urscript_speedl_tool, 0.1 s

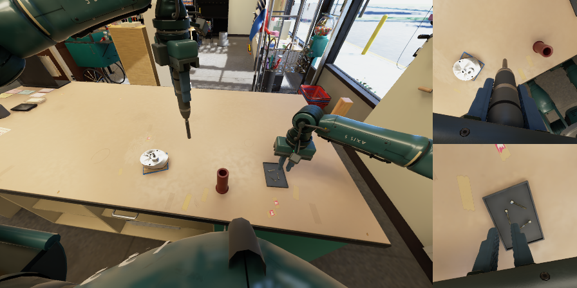R 246 444 345, 0 100 0, -98 0 21, 18. L -88 180 376, -1 100 0, 61 0 -80, 32. Base. Camera 507, 0 69 72, 100 0 0

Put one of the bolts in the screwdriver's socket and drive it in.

speedl(in_tool([-0.011, 0.010, 0.062, -0.01, -0.03, -0.10]), a=5) # right
rq_move(213) # right
speedl(in_tool([0.000, 0.000, 0.000, 0.00, 0.00, 0.00]), a=5) # left
rq_move(255) # left
set_base([0.000, 0.000, 0.00])
